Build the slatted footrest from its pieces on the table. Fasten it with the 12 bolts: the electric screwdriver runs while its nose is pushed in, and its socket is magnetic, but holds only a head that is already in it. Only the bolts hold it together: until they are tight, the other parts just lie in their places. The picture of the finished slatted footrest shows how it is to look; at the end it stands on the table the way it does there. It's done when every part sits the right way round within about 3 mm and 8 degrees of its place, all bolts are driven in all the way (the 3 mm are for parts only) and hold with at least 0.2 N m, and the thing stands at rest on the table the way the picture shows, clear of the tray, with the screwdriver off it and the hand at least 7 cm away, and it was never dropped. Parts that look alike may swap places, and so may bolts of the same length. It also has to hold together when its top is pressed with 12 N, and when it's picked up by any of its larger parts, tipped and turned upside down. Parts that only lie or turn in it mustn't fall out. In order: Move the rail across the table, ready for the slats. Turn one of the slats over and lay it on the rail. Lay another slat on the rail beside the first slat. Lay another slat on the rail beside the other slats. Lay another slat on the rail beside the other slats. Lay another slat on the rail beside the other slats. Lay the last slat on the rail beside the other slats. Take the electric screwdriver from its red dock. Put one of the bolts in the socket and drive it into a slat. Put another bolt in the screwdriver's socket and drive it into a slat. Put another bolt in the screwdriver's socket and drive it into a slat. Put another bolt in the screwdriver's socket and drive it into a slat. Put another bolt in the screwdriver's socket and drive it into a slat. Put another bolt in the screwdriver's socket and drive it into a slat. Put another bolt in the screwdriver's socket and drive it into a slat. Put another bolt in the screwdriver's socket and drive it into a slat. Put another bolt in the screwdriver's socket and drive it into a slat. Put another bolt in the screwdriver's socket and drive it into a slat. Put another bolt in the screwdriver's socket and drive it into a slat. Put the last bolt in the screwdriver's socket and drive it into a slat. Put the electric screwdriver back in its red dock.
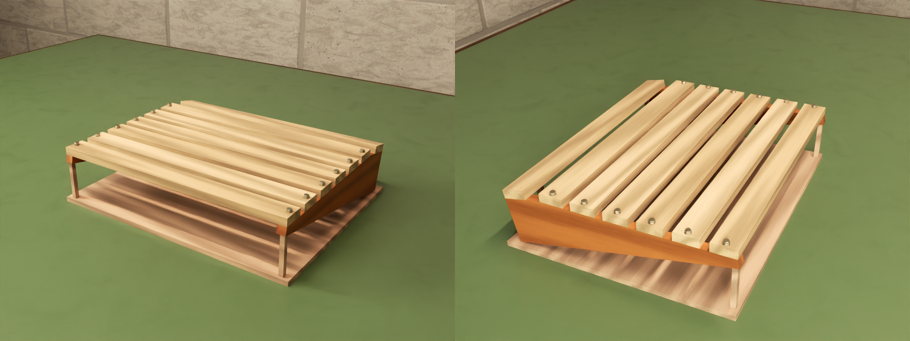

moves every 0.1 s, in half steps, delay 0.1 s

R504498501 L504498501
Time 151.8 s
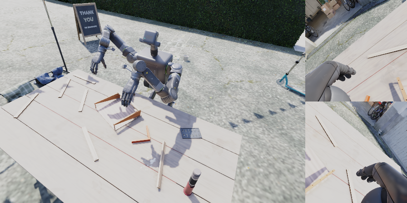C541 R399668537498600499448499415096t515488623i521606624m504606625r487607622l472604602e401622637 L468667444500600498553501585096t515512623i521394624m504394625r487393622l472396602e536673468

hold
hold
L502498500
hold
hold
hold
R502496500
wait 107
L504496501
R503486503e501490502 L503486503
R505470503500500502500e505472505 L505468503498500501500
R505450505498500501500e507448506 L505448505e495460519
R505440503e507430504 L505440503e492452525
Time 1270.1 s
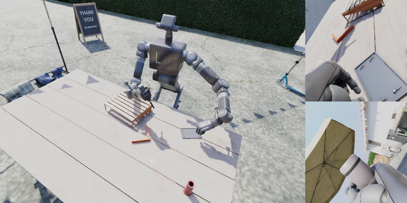C541 R506658465586449504500492400000t536563603i520535571m505534571r491529567l479528566e469710562 L593723427497600499600503493000t515464624i516442625m507456574r490460566l479461560e636668498

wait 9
Rr498514485
hold
hold
hold
hold
Rl500511480
hold
Rm501509486
hold
hold
hold
Rm500509487
hold
L500500506t500496500i501504500
Rl499510480 L501504511499500504500
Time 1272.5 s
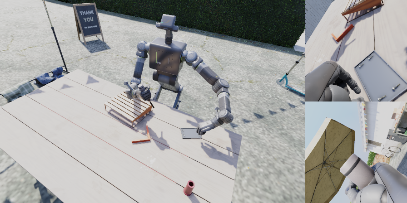C541 R506658466586449504500492400000t536563603i520535571m506533571r491529568l479528566e469710562 L593723427498600499600502493000t515464624i516442625m507456574r490460566l479461560e636668498

L506514518500500508500t500496500i501505500
Rr499513484 L510522525499500512500t500496500i500505500
Rm499510487 L514528528499500514500t500499500i500502500
L513530530500500515500t501494498i501506498m500500499r500499498l500500499e519506521
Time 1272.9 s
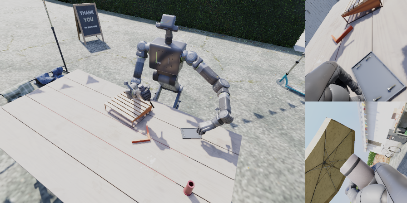C541 R506658466586449504500492400000t536563603i520535571m506533571r491529568l479528566e469710562 L594726430493600499600507493000t515460624i517446626m507456574r490460566l479461560e638669500

L510528525501500511500t501488496i502512495m500500497r500500497l500500497
L506524518500500506500t501490498i501507498r500500497l501500497
Ri502511484 L502516509t500493498i500503499m500500497r500500497
Rl500511481 L501508504t500496499i500499500m500500499r500499499l500499499
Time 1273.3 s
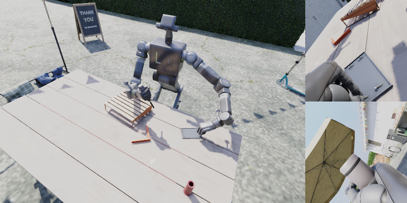C541 R506658466586449504500492400000t536563603i520535571m505534571r491529567l479528566e469711562 L596732435485599499599515493000t515461625i517451625m507456571r490460563l479461557e641671504

L500502502t500495499i500501500m500500501r500499501l500500501
Lm500500502r500500502l500500502
Lt501492498i501504499
Lt502487496i502511496m500500498r500500498l500499498
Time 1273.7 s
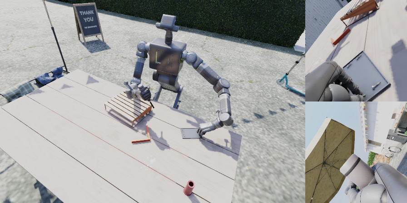C541 R506658466586449504500492400000t536563603i520535571m505534571r491529567l479528566e469711562 L596733435485599500599515493000t514460625i516448626m507456572r490459564l479461558e641671504

Lm500500497l500500497
Lt501489496m500500497r500500497
Rm500509487 Lm500500497r500500497l500500498
L499498504m500500497l501499498
L499500504t502488496i502512496m500500497r500500497l501499498
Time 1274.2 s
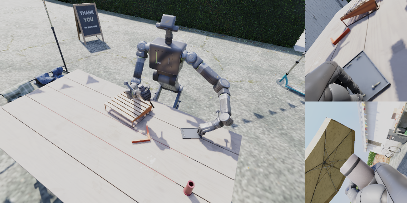C541 R506658466586449504500492400000t536563603i520535571m505533571r491529567l479528566e469711562 L596734435485599500599515493000t514458625i517448626m507456568r490460561l479460555e641671504

L500500502m500500497r500499498l500499498
L500500502t502489496
Rr498513484 L500500502t502490497i501510497m500499498r499499499
L497500503500504500500m500499500r499499499
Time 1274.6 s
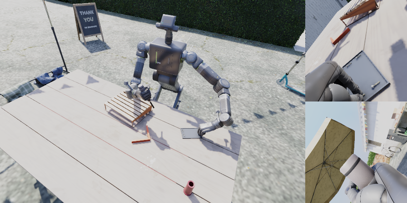C541 R506658466586449504500492400000t536563603i520535571m505533571r491529567l479528566e469711562 L596734435485599500599515493000t514458625i517449626m507456565r490459558l478459553e641672504

L497502503500510500500t502491497i501508497m500500501r500499500
L496502501500518500500t501494498i500504498m500501503r500500502l500501502
L492502500500526500500t501498499i499500500m500501505r500501504l501501504
L488502499500532500500m500501506r500501505l501501505
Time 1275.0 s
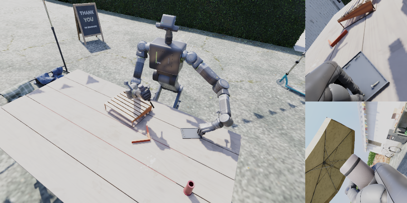C541 R506658466586449504500492400000t536563603i520535571m505533571r491529567l479528566e469711562 L596734435485599501598515485000t515459625i517449625m507456566r490458559l478460553e637673501

L487502501500536500500i500501500m500500505r500501505
L485500500500540500500t501486496i502512496m500500501r500500501l500500501
L485500502500540500500t500491497i501508497m500500497r500500497l500500498
L485500502500538500500t500490498i501509497r500500497
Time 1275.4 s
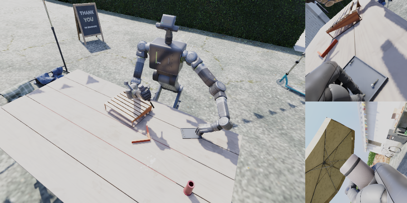C541 R506658466586449504500492400000t536563603i520535571m505533571r491529567l479528566e469711562 L594734435485599504591515461000t515457624i517450625m507456571r490459563l479460557e626674493

L489500501500532498500t501494498i501505498m500500498r500500498
L491498502500526498500t501491498i502509497r500499499
L493500502500518500500t500499499i500502499r500499500
L495500503498510500500t500500499i500499500m500500503r500500502l500500502
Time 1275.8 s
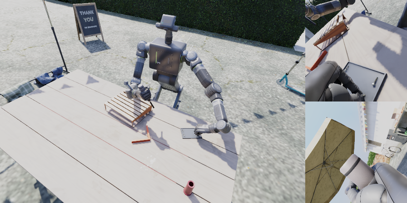C541 R506658466586449504500492400000t536563603i520535571m505533571r491529567l479528566e469711562 L592734435487599507582515445000t515457625i517450625m507457568r490459561l479460555e619672489

Lm500500504r500501504l500500503
Lt501489497i502509497m500500502r500501502l500500501
Lt500498500i500499500
Lt501490498i501508497l501500500
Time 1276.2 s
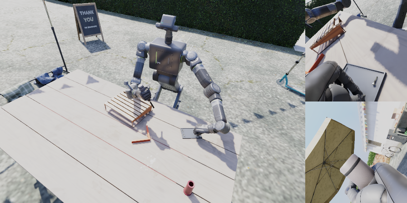C541 R506658466586449504500492400000t536563603i520535571m505533571r491529567l479528566e469711562 L592734435487599507579515441000t515458624i517451625m507457572r490460564l479460558e618672488

Lt501489497m500500499r500499499l500500499e479522501
Lm500500498r500499498l500500498
Rl499511481 Lt500499499i499498501m500500499l500500499
Rm501510487 Lt501499499m500500501r500500501l500500501
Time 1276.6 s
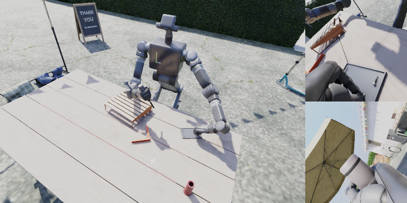C541 R506658466586449504500492400000t536563603i520535571m505533571r491529567l479528566e469710562 L592734435487599507579515441000t514458625i517451625m507457570r490459562l479460556e615675488

Lm500500503r500501503l500500503
Lr500500502l500500502
L499498504t502500500i500498500m500500502r500500502l500500502
Rm500510487r499514485 L499494504t501504500i499495501m500500502
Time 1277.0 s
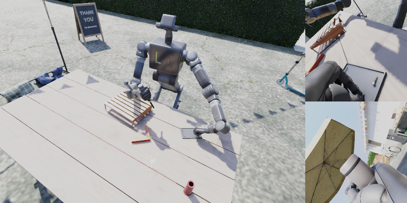C541 R506658466586449504500492400000t536563603i520535571m506534571r491529567l479528566e469710562 L592734435487599507579515441000t514458625i517450625m507457572r490459564l478460558e615675488

L501488504500496500500t501507500i498490501r500500502
L501482502500490500500i498488502
L501480502502476499500i499491500
L499482504503464497500
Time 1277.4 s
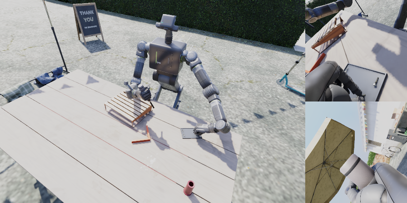C541 R506658466586449504500492400000t536563603i520535571m506534571r492529568l479528566e469710562 L592732435487599507582515445000t515465625i516444627m507457574r490459566l478460559e619676490

Rm499510487 L499488504503448495500i500499498
L499492504503438495500
L501494504503430495500
Rr498513484 L499494504503428497500e573502562
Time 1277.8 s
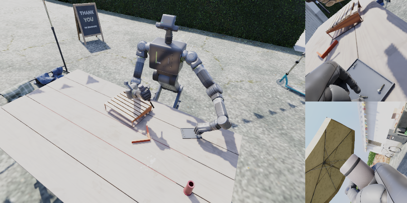C541 R506658466586449504500492400000t536563603i520535571m505534571r492529568l479528566e469710562 L592731434489599505597512478001t515465625i516441625m507457574r490459566l478460559e632679501

L499496504503426495500
L499496504503426495500
L499496504503428495500
L499496504503428495500
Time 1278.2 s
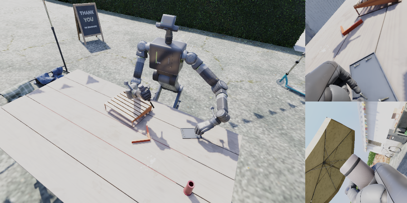C541 R506658466586449504500492400000t536563603i520535571m505534571r491529567l479528566e469710562 L592731434491600503596508528001t515465625i516441625m507457574r490459566l478460559e645677512

L499498504503428495500
Rl500511481 L499498504503428495500
L501496504503428497500
L503494505501428496500
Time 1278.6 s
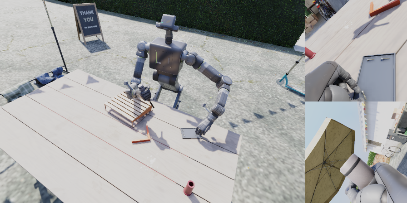C541 R506658466586449504500492400000t536563603i520535571m505534571r491529567l479528566e469710562 L594731433494600502571503571001t515465625i516441625m507457574r490459566l478460559e652669517

Ri501511485 L504492507501428496500
Rm500510487 L506492508500426498500
L509490506500426498500
L509490506499426496500
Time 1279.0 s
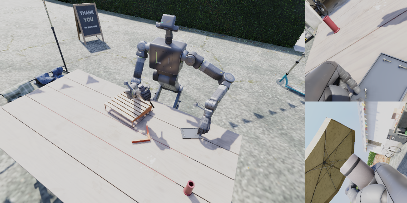C541 R506658466586449504500492400000t536563603i519535572m505534571r491529567l479528566e469710562 L596730434496600500529501596001t515465625i516441625m507457574r490459566l478460559e654668519

L509490506499426496500
L509492506501426496500
L509492506501428496500
L508492508501426496500
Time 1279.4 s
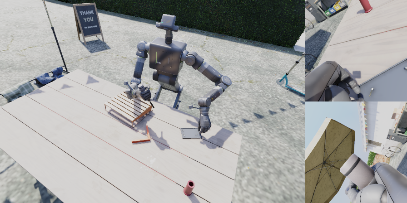C541 R506658466586449504500492400000t536563603i519535572m505534571r491529567l479528566e469710562 L599729435498600498479501598001t515465625i516441625m507457574r490459566l478460559e648679518

L508492508501432496500
Ri502510484 L506494508503440497500
L503494505503456497500
L501496504503470497500
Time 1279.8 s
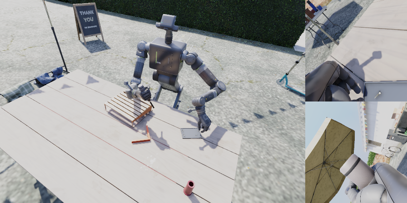C541 R506658466586449504500492400000t536563603i519535572m505534571r491529567l479528566e469710562 L602727437501600499439502579001t515465625i516441625m507457574r490459566l478460559e639687514

L501496504500484498500
Rl499511481
hold
hold
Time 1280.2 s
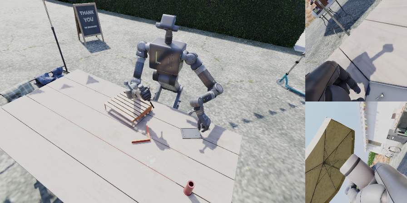C541 R506658466586449504500492400000t536563603i520535571m505534571r491529567l479528566e469710562 L602727437502600499432502573001t515465625i516441625m507457574r490459566l478460559e637688513

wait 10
Rm501509487
hold
hold
hold
hold
Rm500509487
hold
hold
hold
Rl500511481
Ri502510484m499509487
hold
hold
Lt500501500i500498501
Lt500507501i499490502
Lt500522503i499474503
Lt500537501i499462500
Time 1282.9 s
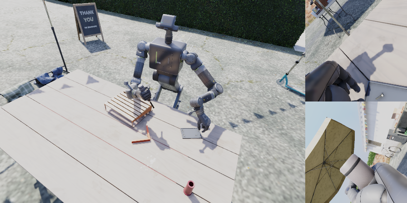C541 R506658466586449504500492400000t536563603i520535571m505534571r491529567l479528566e469710562 L602727437502600499432502573008t515469625i515436627m507457574r490459566l478460559e637688513

Lt500539497i500464496
hold
hold
hold
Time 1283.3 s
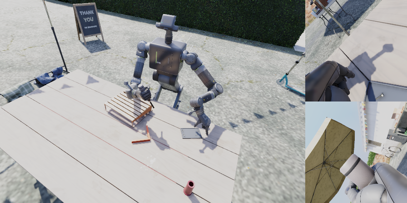C541 R506658466586449504500492400000t536563603i520535571m505534571r491529567l479528566e469710562 L602727437502600499432502573068t515510623i515398625m507457574r490459566l478460559e637688513

Rl499511481
hold
Rm500509487 Lt500490502i500506501
Lt500485501i500511501
Lt500485498i500511500
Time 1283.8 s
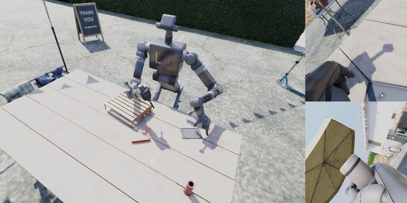C541 R506658466586449504500492400000t536563603i520535571m505534571r491529567l479528566e469710562 L602727437502600499432502573063t515507624i515402626m507457574r490459566l478460559e637688513

Lt500489494
Lt500490488i500506491
Lt501490485i500511483
Lt501490488i501511484
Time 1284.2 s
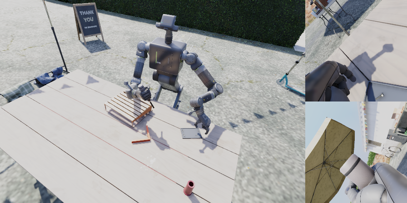C541 R506658466586449504500492400000t536563603i520535571m505534571r491529567l479528566e469710562 L602727437502600499432502573039t515490616i515414622m507457574r490459566l478460559e637688513

Lt502488493i502509490
Lt502490497i502510497
Lt501489499i501509499
Li501512500
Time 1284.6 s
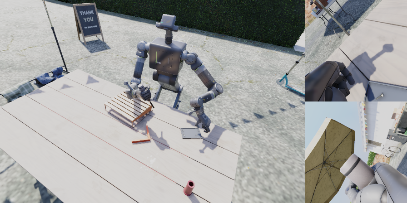C541 R506658466586449504500492400000t536563603i520535571m505534571r491529567l479528566e469710562 L602727437502600499432502573017t517475606i517430608m507457574r490459566l478460559e637688513

Lt500495500i500505500
Li501505500
Li500501499
Lt500503499i501505498m500500499r500500499
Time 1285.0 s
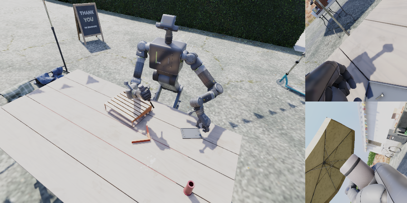C541 R506658466586449504500492400000t536563603i520535571m505534571r491529567l479528566e469710562 L602727437502600499432502573008t517470607i518437608m507457574r490459566l478460559e637688513

Lt500500498i501508497m500500497r500500497l500500498
Lt500497498i501508498l501500497
Rm501510487 Lm500500497r500500497
Lt500496499m500500497r500500497l501499498
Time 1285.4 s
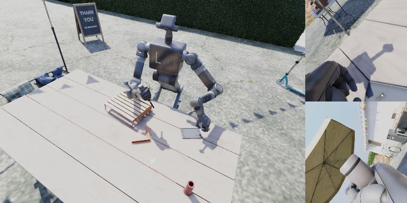C541 R506658466586449504500492400000t536563603i520535571m506534571r491529567l479528566e469710562 L602727437502600499432502573003t517468605i519444605m507457571r490459563l479460557e637688513

Rl500511481 Lt500499502i499494503m500500502r500500502l500500502
Lt500500502m500501503r500500502l500500502
Li499495502r500500503
Rm500509487 Lm499500502r500500502l500500502
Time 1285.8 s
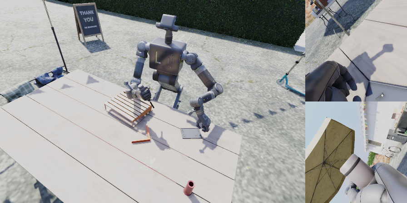C541 R506658466586449504500492400000t536563603i520535571m506534571r491529567l479528566e469710562 L602727437502600499432502573004t517467606i518439608m507457572r490459564l479460558e637688513

hold
hold
Lm500499501
Rm499509487 Ll500501500
hold
hold
hold
Rl499511481
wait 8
Rm500509487
hold
hold
Rr499514484
hold
hold
hold
hold
hold
L498498501
L494504500
L486514497499502498500
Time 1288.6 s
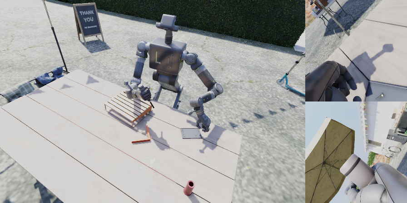C541 R506658466586449504500492400000t536563603i520535571m505534571r492529568l479528566e469710562 L602727437502600499432502573005t517467606i518439608m506457574r490459566l479461559e636689513

L481524495497504495500
L477532494495504495500
L477536494495504497500
L481532495495504497500
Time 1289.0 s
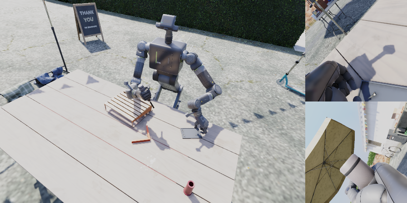C541 R506658466586449504500492400000t536563603i520535571m505534571r492529568l479528566e469710562 L599732436504600498433504574005t517467606i518439608m506457574r490459566l479461559e634691512

Rl500511481 L488526497
L496518501498502500500
L498510501
Rr498513484 L499504504
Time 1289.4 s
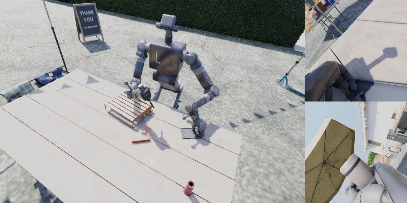C541 R506658466586449504500492400000t536563603i520535571m505534571r492529568l479528566e469710562 L596738434506600496435507576005t517467606i518439608m506457574r490459566l479461559e631694513

hold
hold
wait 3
Ri501510484l499511481 L500498502
L500500502
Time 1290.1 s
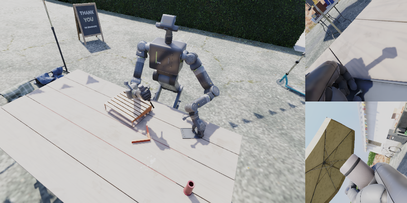C541 R506658466586449504500492400000t536563603i520535571m505534571r491529567l479528566e469710562 L596739435505600495435507576005t517467606i518439608m506457574r490459566l479461559e631694513

L500502502
hold
L500500502
Rm501509487 L500502502
Ri502510484
L500504502
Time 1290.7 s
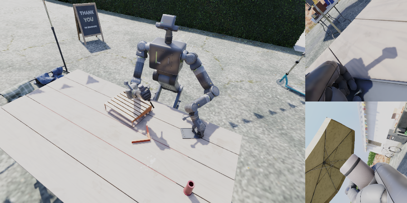C541 R506658466586449504500492400000t536563603i520535571m506534571r491529567l479528566e469710562 L596740434505600495435507576004t517467606i518439608m506457574r490459566l479461559e631694513

Lt500499500i500501499
Lt501497500i501503499m500500499r500500499l500500499
Rm500509487 Lt501495499i501505498m500500497r500500497l501500497
Lt501495499i501506498
Lt501496499m500500497r500500497l501499497
L500502502t500497499i500503499m500500497r500500497l501500497
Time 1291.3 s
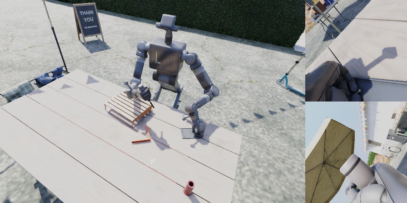C541 R506658466586449504500492400000t536563603i520535571m506534571r491529567l479528566e469710562 L596740434505600495435507576000t518462604i519444606m506457571r490460563l479461557e631695513

Rm499509487 Lm500500497
L499502504t500498500i500502500m500500497r500500497l500500498
Lt500498500i500502500m500500497r499500497l500500498
L499504504i500503500m500500497
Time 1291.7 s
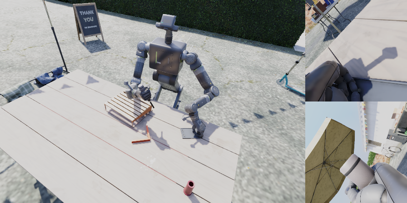C541 R506658466586449504500492400000t536563603i520535571m505534571r491529567l479528566e469710562 L596740434505600495435507576000t518460604i519446605m506456568r491460560l479461554e631695513

Lt500497500m500500497r500499498l500499498
Lm500500497r500499498
Lm500499498
Li500504499r500499499l500499499
